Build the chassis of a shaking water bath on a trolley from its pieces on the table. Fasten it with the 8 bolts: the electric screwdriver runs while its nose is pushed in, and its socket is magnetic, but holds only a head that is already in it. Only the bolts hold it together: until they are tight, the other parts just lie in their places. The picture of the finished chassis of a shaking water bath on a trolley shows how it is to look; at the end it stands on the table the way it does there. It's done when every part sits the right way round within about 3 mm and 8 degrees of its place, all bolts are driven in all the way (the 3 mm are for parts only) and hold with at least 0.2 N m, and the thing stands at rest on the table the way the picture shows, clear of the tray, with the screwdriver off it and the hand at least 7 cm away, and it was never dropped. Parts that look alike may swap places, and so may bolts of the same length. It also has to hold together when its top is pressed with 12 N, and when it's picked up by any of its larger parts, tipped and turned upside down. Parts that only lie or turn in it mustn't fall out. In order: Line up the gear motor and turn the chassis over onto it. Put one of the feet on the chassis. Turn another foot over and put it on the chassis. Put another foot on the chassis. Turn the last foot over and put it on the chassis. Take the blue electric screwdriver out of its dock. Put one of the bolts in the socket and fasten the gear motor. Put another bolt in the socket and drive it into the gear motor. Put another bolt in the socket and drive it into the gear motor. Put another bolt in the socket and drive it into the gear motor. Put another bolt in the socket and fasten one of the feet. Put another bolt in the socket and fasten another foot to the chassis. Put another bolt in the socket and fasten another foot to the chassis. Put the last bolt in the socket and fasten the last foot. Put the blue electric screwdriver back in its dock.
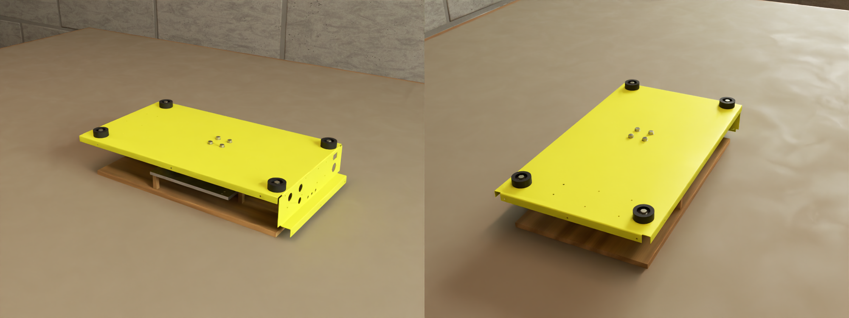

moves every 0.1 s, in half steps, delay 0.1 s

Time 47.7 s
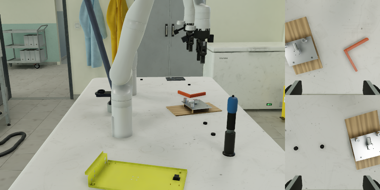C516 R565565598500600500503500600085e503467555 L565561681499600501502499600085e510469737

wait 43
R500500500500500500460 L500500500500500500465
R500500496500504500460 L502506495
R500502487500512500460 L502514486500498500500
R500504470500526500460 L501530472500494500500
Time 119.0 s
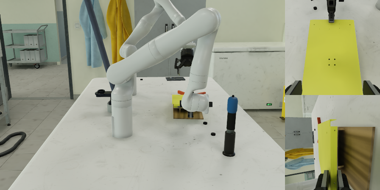C516 R554618601509534593495594466011e552514518 L561592658492576436401499511085e530487763

L500500496
R500500500
hold
hold
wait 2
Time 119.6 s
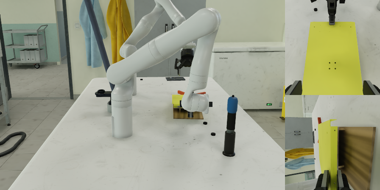C516 R554618601509534594495594466011e552514517 L561592657492576435401499511085e530487763

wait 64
R499504498500500500500
R498506496
R498508496500500500500
R498510496500500500500
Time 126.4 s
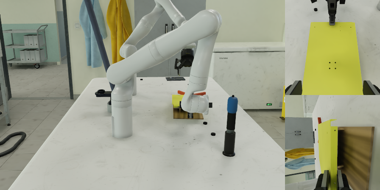C516 R554619601510533594495594467011e553516516 L561592657492576435401499511085e530487763

R500510496
R500508496501500502500
R500508496503500501507
R498510496503500501500
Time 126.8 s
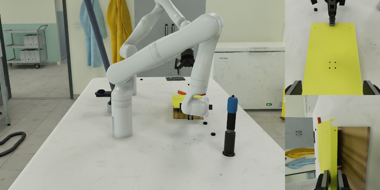C516 R554621600510531594495595469011e554519514 L561592657492576435401499511085e530487763

R501512497504500500500
R502512499504500500500
R502510499504500500500
R502508499503500501500
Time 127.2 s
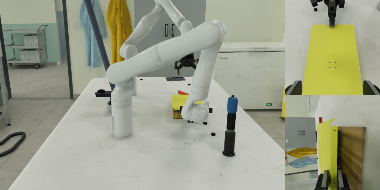C516 R554623599509527596496596473011e555525511 L561592657492576435401499511085e530487763

R502508499503500501500
R503508501504500498500
R500506500
R498504501
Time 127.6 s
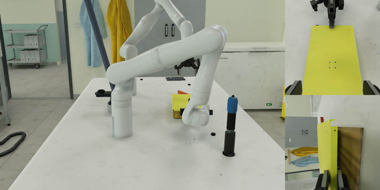C516 R554625599509524597497597476011e557529510 L561592657492576435401499511085e530487763

R500502500500500500500
hold
hold
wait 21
R501498502498500501500
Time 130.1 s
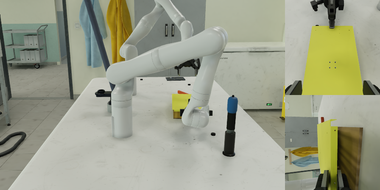C516 R554625599509524597497597476011e557530509 L561592657492576435401499511085e530487763

hold
R499500503
hold
R499502503
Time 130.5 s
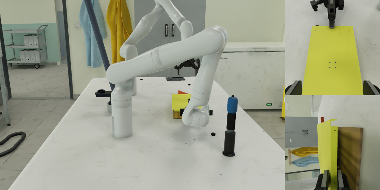C516 R554625600509524597496597476011e557530510 L561592657492576435401499511085e531487763

R501502502500500500500
hold
hold
hold
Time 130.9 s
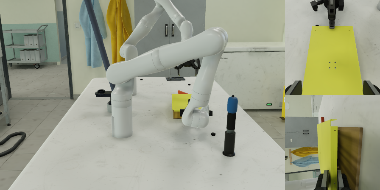C516 R554625600509524597496597476011e557530509 L561592657492576435401499511085e530487763

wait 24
R500496500496502500500
R500492500494502501500
R501486502491500500500
R501482502489500501500
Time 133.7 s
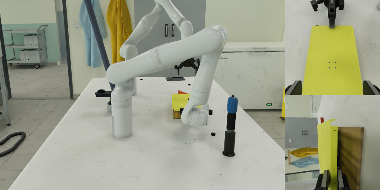C516 R554624600510526596496596474011e556526511 L561592657492576435401499511085e531487763

R501482502490500503500
R503490501494498501500
R502500499498498501500
R501508497503500501500
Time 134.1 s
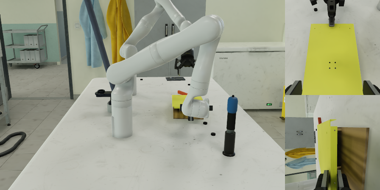C516 R555621600509531595496595469011e554519514 L561592657492576435401499511085e531487763

R499512498504500500500
R501512497506500499500
R499508498
R499506498503500501500
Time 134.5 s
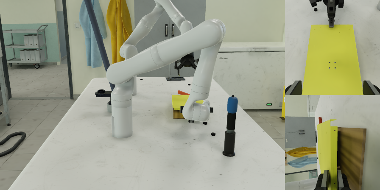C516 R555623600509527596496596473011e556525511 L561592657492576435401499511085e530487763

R499506498503502501500
R499508498
R499508498502502499500
R500504500502500499500
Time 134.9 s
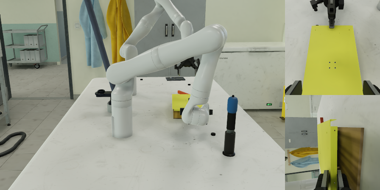C516 R554624600510525596496597475011e556529510 L561592657492576435401499511085e530487763

hold
hold
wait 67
R500500500500500500515
R500500500500500500512
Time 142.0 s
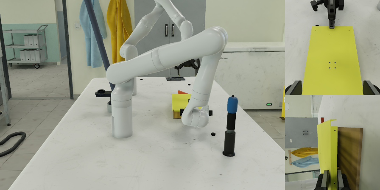C516 R554625600510524597496597476011e556530509 L561592657492576435401499511085e531487763

hold
hold
R501500497
R500500491
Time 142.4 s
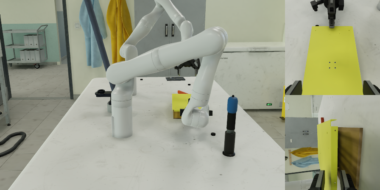C516 R554625600510524597496597476023e556530509 L561592657492576435401499511085e531487763

R497500481
R497498468
R497494459
R496480462e482474491
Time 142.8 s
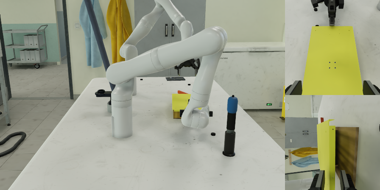C516 R554625594510524596496597476023e554529506 L561592657492576435401499511085e530487763

R492466468
R494460476
R497466486
R499482494
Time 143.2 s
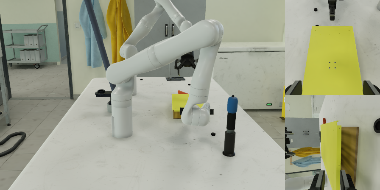C516 R553617588510524597496597476023e549520506 L561592657492576435401499511085e531487763

R501496497
hold
hold
hold
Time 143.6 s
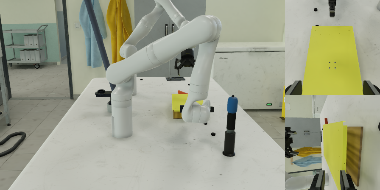C516 R553616587510524597496597476023e549520506 L561592657492576435401499511085e531487763

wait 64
R500500500498500501511 L501500502500500500473
R503498501492500497500 L503498510504496503500
R507496501486498494500 L508496523506490508500
R512496501479496491500 L512494541512480514500
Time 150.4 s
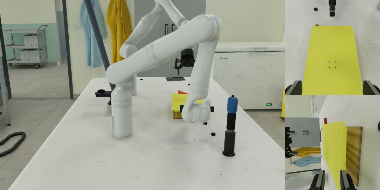C516 R553616588510528596498596472033e548515508 L562592658493577436400498509070e529486762

R514494502471492488500 L520494560518472518500
R516494501462490484500 L524494568524466519500
R520496499455488483500 L527494574525464521500
R522498500450484483500 L526492576525462521500
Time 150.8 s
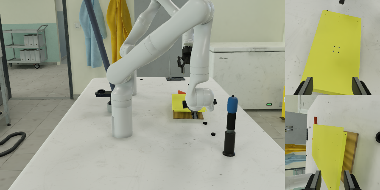C516 R556615588508548587509587451034e541497524 L566591671495584446402485486058e519478756

R526500498447482480500 L526492579526460520500
R529502499445480481500 L525494577527458517500
R527502500445478486500 L526496579526458516500
R527504500449476488500 L525496573524460512500
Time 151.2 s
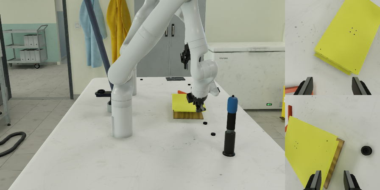C516 R561616588505577564528560425034e529480547 L572590689497592461415477453058e514473748

R523508497452478491500 L523496569523460510500
R521512498455478492500 L524494571523460510500
R522512500456478494500 L528492576524458508500
R520514499458478497500 L525494573525458505500
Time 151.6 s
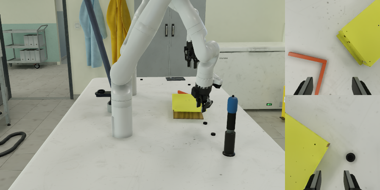C516 R566618587503594535545530416034e523476566 L577588705499597476435481426058e512471742

R520516499457476500500 L524494571524458503500
R515520499460478501500e499520602 L522492568522460502500
R511520499466482500500 L521492561520464503500
R505520497478488500500 L517496545516474501500
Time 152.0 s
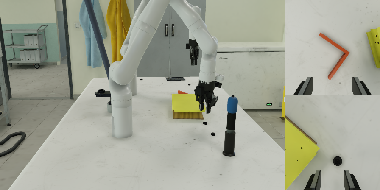C516 R570621587501600508558506419034e523479584 L582587721501600492462493408058e513471738

R504516498488494502500 L510500528511484499500
R502510499494498501500 L505500513506492499500
hold
hold
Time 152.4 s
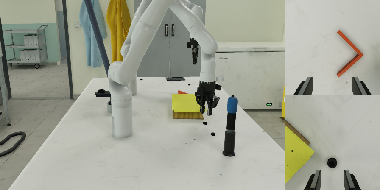C516 R571624587500600500562500421034e524481589 L584586727501600499473499404058e513471737

hold
hold
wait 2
R500500500
hold
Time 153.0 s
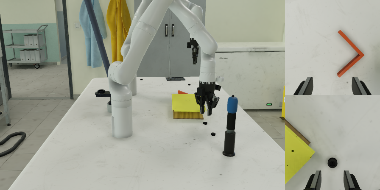C516 R571624587500600500562500421034e524481589 L584586727501600499472499404058e514471737

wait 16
R500506500
R502516499
R501530497
R500542500
R501542502
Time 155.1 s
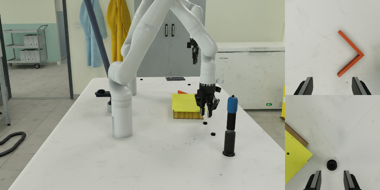C516 R571628587500600500562500421034e528484589 L584586727501600499472499404058e514471737

R502534499
R502520499
R498514501
R499506503
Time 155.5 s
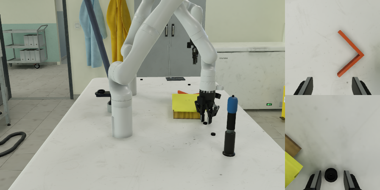C516 R571635587500600500562500421034e532487590 L584586727501600499472499404058e513471737

hold
hold
R500500500500500500483
R500500500
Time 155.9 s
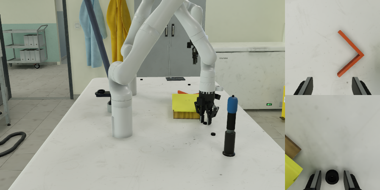C516 R571636587500600500562500421034e532487590 L584586727501600499472499404058e514471737

hold
hold
R500500500
R500494500
R500486500500500500497
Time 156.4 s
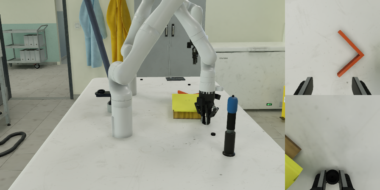C516 R571636587500600500562500421019e532487590 L584586727501600499472499404058e514471737

R499464503
R497444508
R498426514e442464506
R496418518
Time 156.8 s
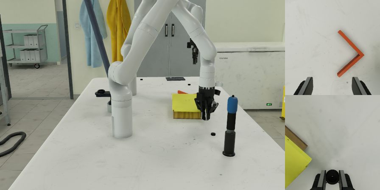C516 R571626588500600500562500421019e523481590 L584586727501600499472499404058e514471737

R498424530
R498440539
R497466551
R500490556
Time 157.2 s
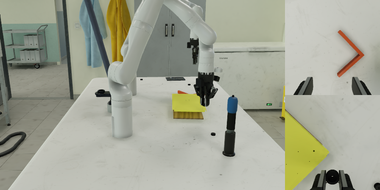C516 R570611595500600500561500421019e513477591 L584586727501600499472499404058e514471737

R497508547
R497512529
R498510514
hold
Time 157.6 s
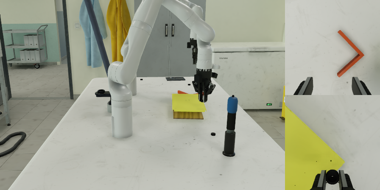C516 R570612603500600499562500421019e514478595 L584586727501600499472499404058e514471737

hold
hold
hold
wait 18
R503506501
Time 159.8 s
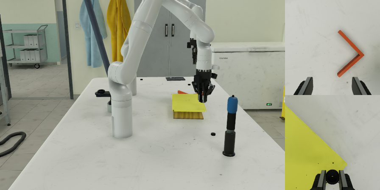C516 R570613604500600500562500421019e514478595 L584586727501600499472499404058e514471737

R504516503
R504528503
R505536502
R504532500
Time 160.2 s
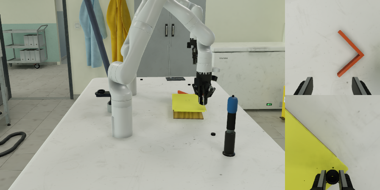C516 R571618604500600499561500421019e518481597 L584586727501600499472499404058e514471737

R500518500
R503508501
R500506500
R500504500
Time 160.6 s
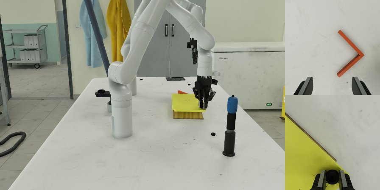C516 R571621604499600499562500421019e520482597 L584586727501600499472499404058e514471737

R500500500500500500512
hold
hold
hold
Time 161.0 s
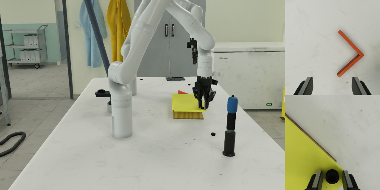C516 R571621604499600499562500421031e520483597 L584586727501600499472499404058e514471737

hold
R500496500
R500488500
R500474500
R499464498
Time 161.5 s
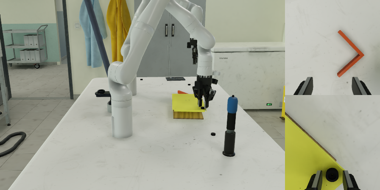C516 R571619604499600500562500421032e518481596 L584586727501600499472499404058e514471737

R497466499
R496474502e482490500
R496488502
R500494500
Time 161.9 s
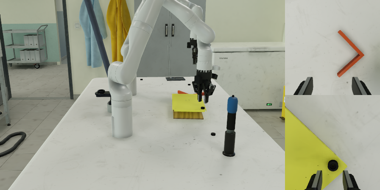C516 R571613604500600500562500421031e514479595 L584586727501600499472499404058e514471737

hold
hold
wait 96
R500500500500500500505
R500500496498506501500
